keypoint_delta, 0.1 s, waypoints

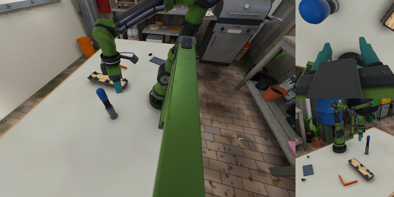R -143 333 344, -5 100 -1, -33 -1 94, 64. Camera 540, 0 78 62, 100 0 0

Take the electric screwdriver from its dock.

R488516467504499500495500496
